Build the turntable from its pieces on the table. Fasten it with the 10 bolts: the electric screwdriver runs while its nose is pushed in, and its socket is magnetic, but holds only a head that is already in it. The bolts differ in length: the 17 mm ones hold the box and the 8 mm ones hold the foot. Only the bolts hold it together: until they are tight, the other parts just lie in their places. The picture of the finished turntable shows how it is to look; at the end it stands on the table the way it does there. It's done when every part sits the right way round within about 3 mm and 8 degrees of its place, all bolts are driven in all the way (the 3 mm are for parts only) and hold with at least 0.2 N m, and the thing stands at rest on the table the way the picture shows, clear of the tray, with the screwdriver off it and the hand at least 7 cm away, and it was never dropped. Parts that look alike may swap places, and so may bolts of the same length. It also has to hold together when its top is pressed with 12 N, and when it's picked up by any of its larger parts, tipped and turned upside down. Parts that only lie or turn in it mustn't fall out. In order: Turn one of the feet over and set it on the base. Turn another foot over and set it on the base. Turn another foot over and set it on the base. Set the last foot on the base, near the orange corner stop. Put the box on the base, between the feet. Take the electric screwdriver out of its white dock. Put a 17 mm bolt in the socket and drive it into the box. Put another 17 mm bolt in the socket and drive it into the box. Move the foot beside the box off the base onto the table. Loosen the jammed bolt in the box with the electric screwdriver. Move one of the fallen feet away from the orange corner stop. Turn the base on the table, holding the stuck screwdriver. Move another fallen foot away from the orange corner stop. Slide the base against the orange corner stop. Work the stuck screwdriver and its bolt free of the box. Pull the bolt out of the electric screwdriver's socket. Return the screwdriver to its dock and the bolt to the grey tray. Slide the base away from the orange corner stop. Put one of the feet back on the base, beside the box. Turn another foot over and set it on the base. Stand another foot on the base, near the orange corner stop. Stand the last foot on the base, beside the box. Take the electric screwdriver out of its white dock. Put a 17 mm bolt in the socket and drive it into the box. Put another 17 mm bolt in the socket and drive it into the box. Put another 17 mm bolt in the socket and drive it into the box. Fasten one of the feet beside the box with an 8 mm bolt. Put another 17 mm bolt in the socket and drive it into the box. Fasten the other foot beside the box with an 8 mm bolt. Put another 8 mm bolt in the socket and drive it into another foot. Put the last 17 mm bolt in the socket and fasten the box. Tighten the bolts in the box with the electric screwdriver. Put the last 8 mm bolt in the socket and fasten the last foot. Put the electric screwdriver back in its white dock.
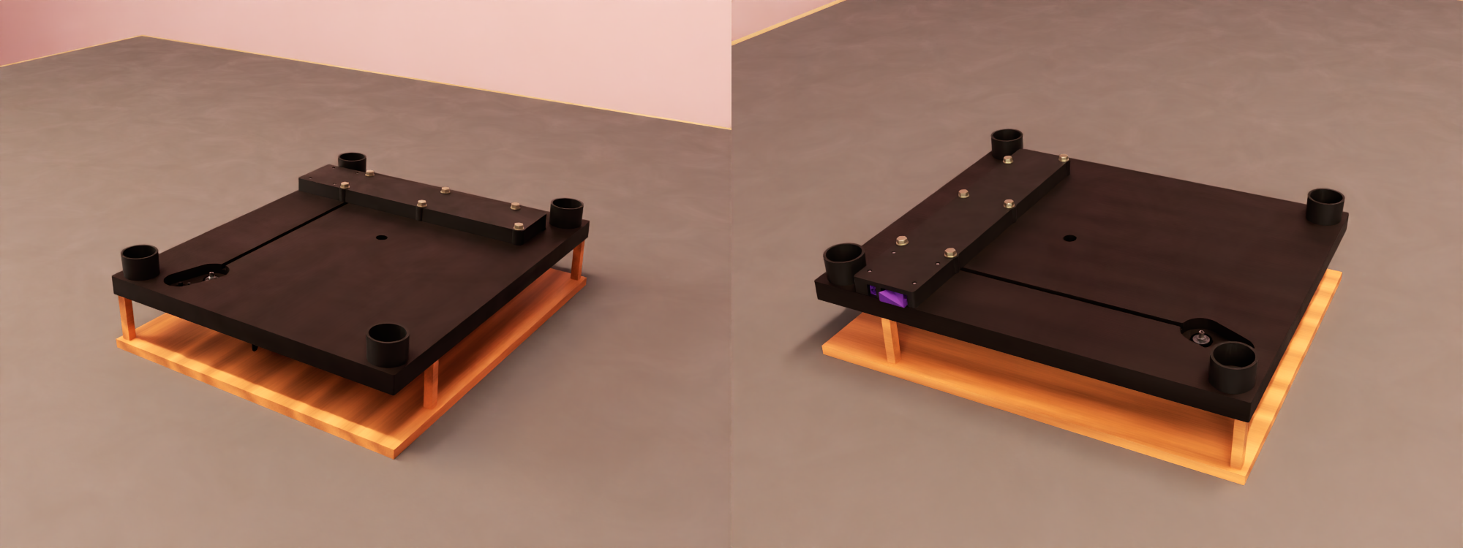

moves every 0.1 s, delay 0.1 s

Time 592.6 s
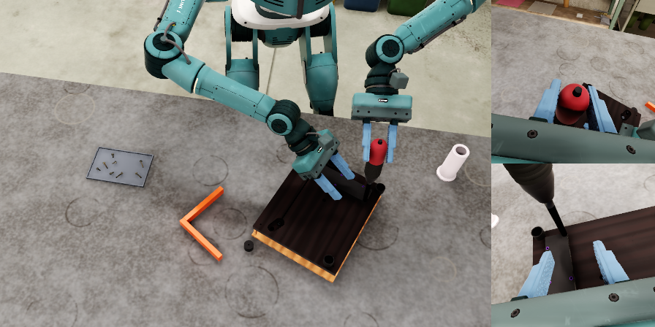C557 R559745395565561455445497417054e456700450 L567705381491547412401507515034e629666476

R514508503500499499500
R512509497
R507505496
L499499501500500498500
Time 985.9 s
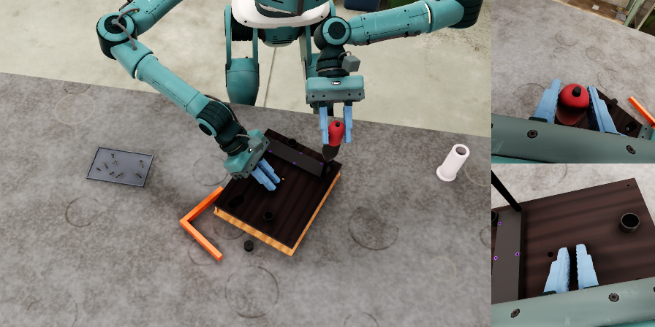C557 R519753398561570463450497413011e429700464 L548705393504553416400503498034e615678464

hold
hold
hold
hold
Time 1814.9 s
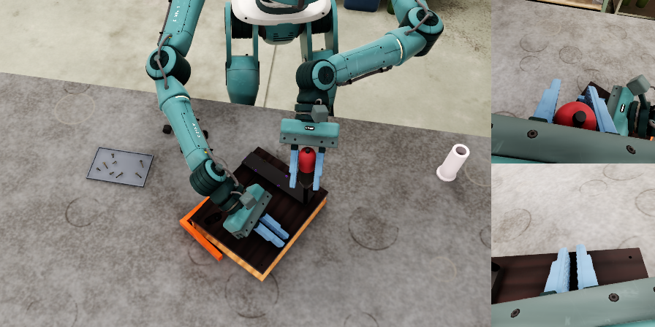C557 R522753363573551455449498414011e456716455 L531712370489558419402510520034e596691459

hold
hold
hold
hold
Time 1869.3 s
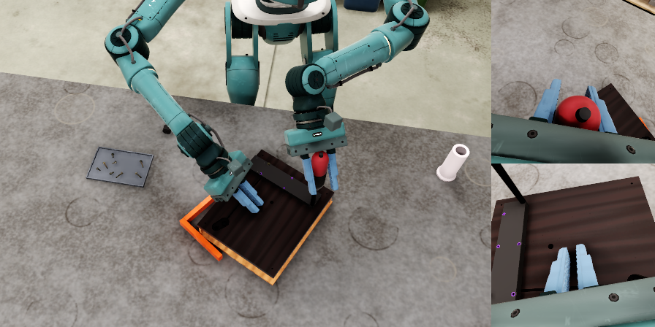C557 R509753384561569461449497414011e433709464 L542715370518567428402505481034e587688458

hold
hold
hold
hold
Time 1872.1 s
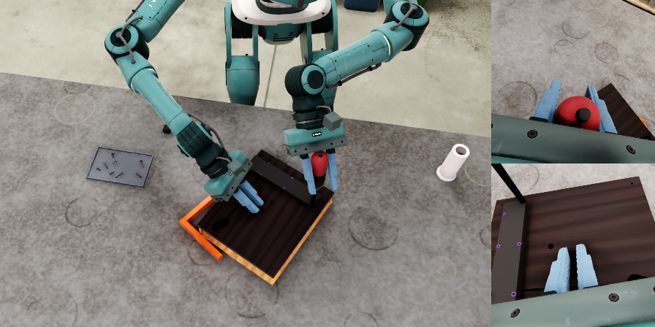C557 R509753384561569461449497414011e433709464 L542715371518567428402505481034e587688458

hold
hold
hold
hold
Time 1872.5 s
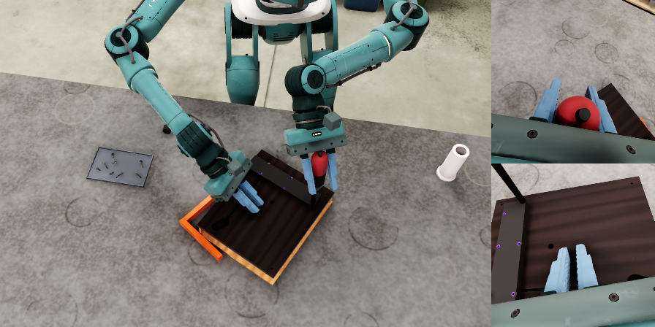C557 R509753384561569461449497414011e433709464 L542715371518567428402505481034e587688458

hold
hold
hold
hold
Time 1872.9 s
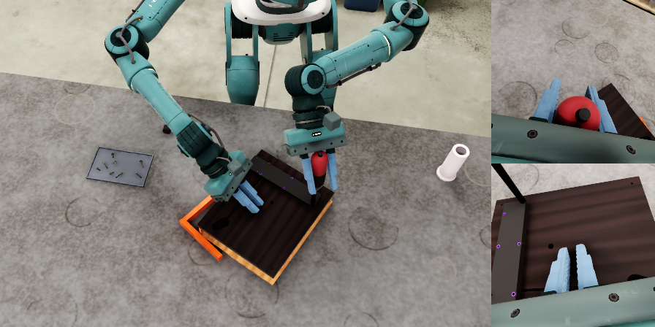C557 R509753384561569461449497414011e433709464 L541715371518567428402506481034e587688458

hold
hold
hold
hold
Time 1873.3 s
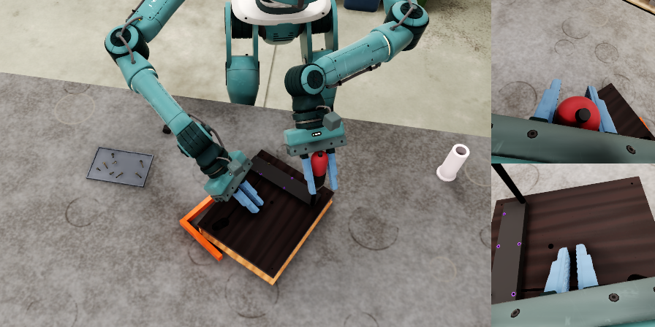C557 R509753384561569461449497414011e433709464 L542715371518567428402505481034e587688458

hold
hold
hold
hold
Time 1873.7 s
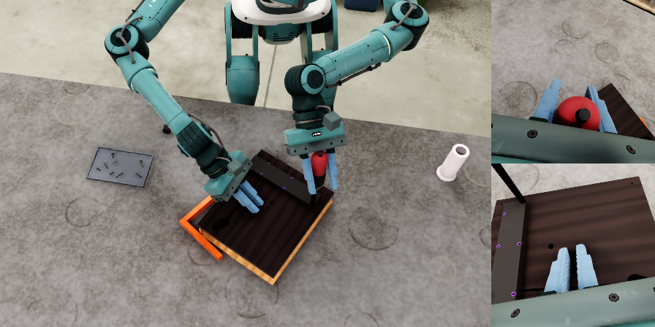C557 R509753384561569461449497414011e433709464 L542715371518567428402505481034e587688458

hold
hold
hold
hold
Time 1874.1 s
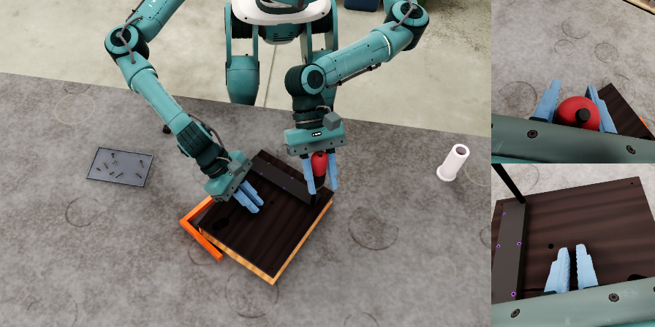C557 R509753384561569461449497414011e433709464 L541715371518567428402505481033e587688458

hold
hold
hold
hold
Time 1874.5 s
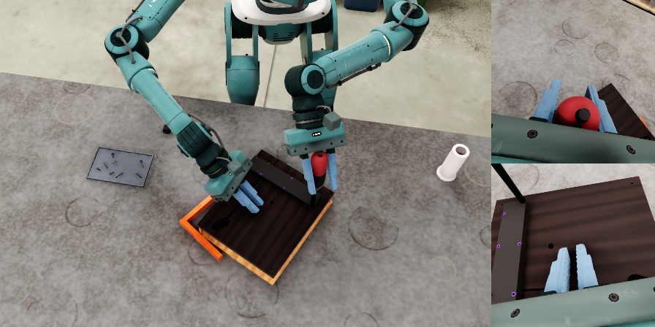C557 R509753384561569461449497414011e433709464 L542715371518567428402505481033e587688458

hold
hold
hold
hold
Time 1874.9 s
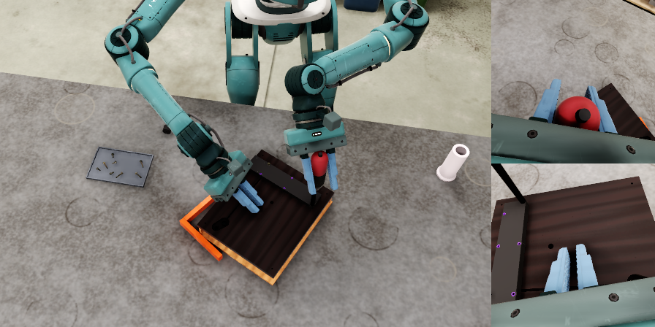C557 R509753384561569461449497414011e433709464 L541715371518567428402505481034e587688458

hold
hold
hold
hold
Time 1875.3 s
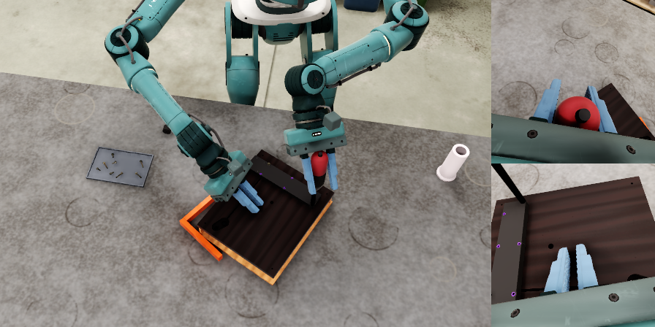C557 R509753384561569461449497414011e433709464 L542715371518567428402505481034e587688458

L502505495
hold
L502504496
hold
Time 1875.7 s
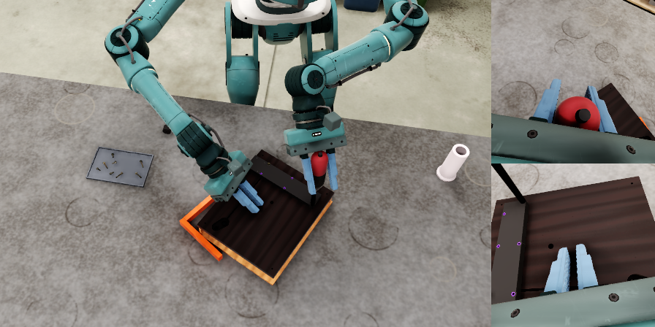C557 R509753384561569461449497414011e433709464 L542715371518567428402505481034e587688458

hold
hold
hold
hold
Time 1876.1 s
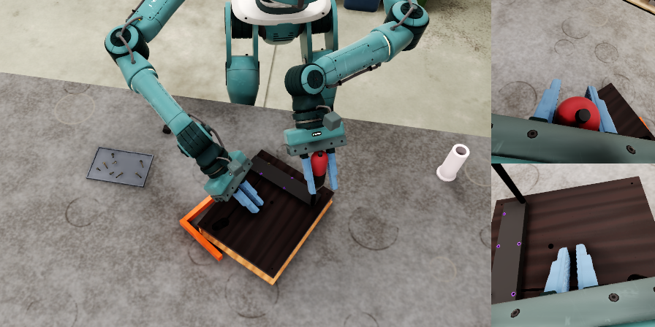C557 R509753384561569461449497414011e433709464 L542715371518567428402505481034e587688458

hold
hold
hold
hold
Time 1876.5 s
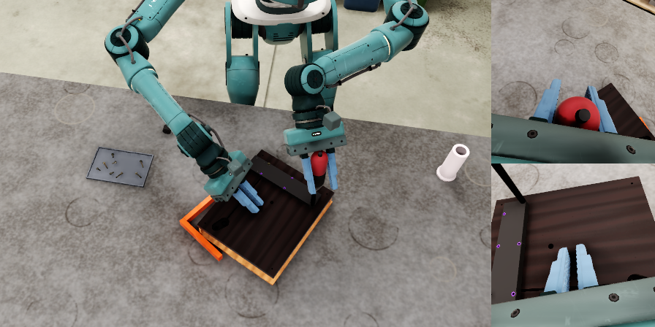C557 R509753384561569461449497414011e433709464 L542715371518567428402505481034e587688458

hold
hold
L502504495
hold
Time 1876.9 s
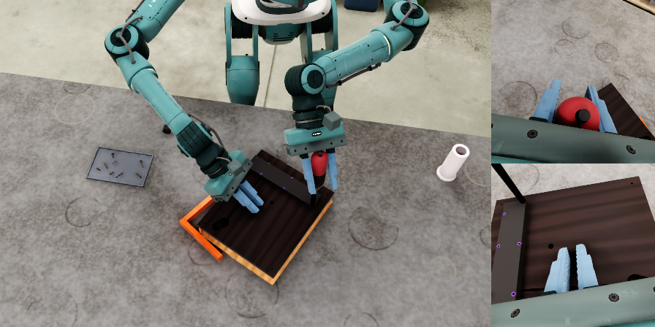C557 R509753384561569461449497414011e433709464 L542715371518567428402505481034e587688458

hold
hold
L502505495
L502504496
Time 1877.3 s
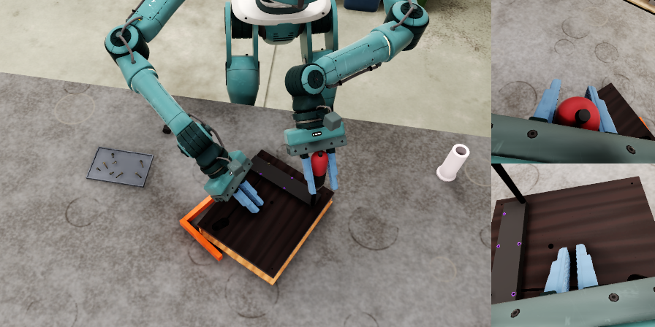C557 R509753384561569461449497414011e433709464 L542715371518567428402505481033e587688458

hold
hold
hold
hold
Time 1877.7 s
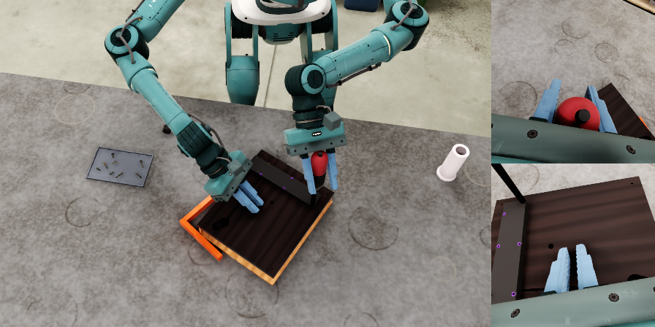C557 R509753384561569461449497414011e433709464 L542715371518567428402505481034e587687458

hold
hold
L501504496
R500515501 L500504496499500501500
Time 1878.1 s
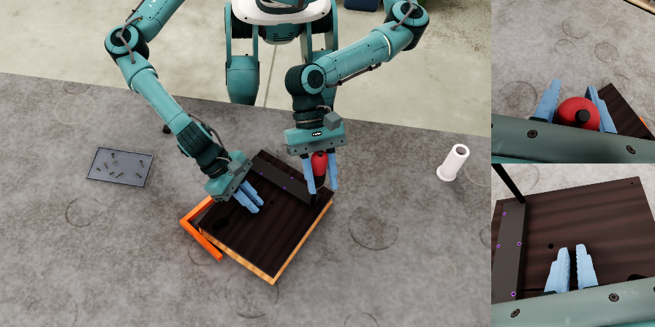C557 R509753384561569461449497414011e433709464 L542715371518567428402505481034e587688458

L498503497
R500515500 L498502497499500500500
L498503498
hold
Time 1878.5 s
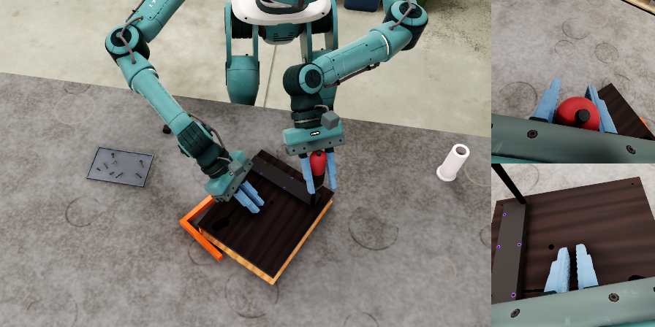C557 R509753383561569462449497414011e433709463 L541715371519566427402507481034e586687458

hold
L499503497
hold
R499515502
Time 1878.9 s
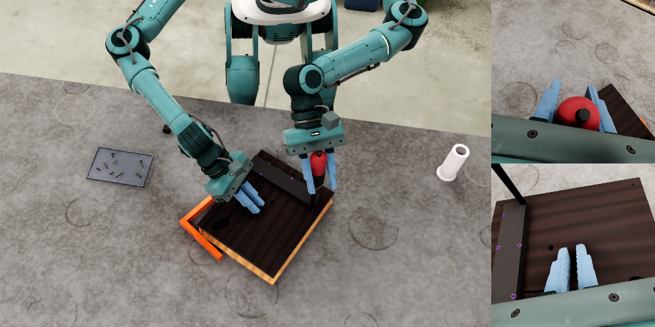C557 R509753383561569462449497414011e433709463 L541715371519566427402507480034e586687458

hold
hold
hold
hold
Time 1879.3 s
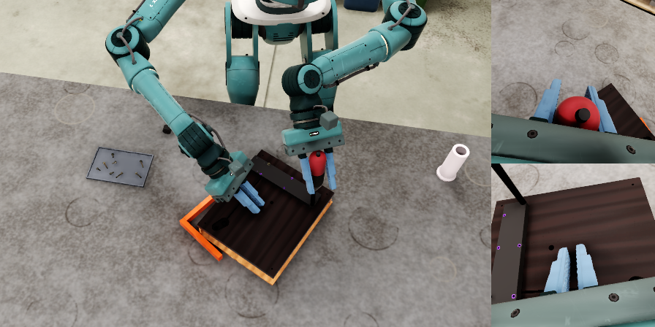C557 R509753383561569461449497414011e433709463 L541715371519566427402507481033e586687458

hold
hold
hold
L499504498
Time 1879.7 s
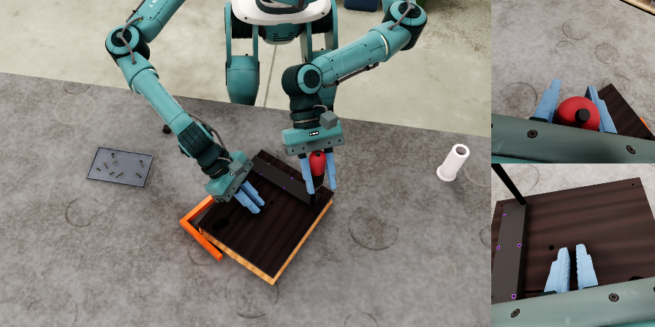C557 R509753383561569461449497414011e433709463 L541715371519566427402507481034e586687458

L499503498
hold
hold
hold
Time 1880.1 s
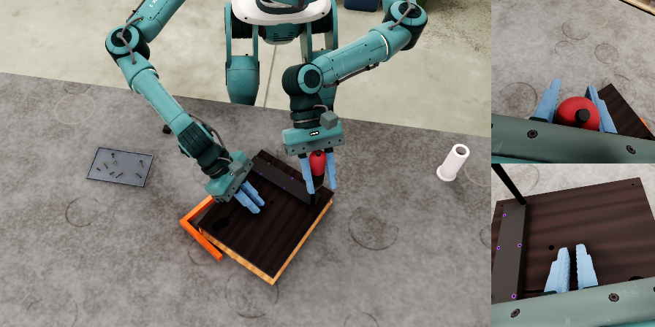C557 R509753383561569461449497414011e433709463 L541715371519566427402507481034e586687458

hold
hold
hold
hold
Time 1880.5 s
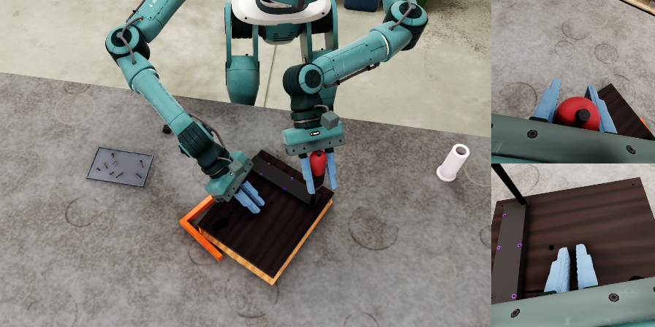C557 R509753383561569461449497414011e433709463 L541715371519566427402507481034e586687458

hold
hold
hold
L499504498
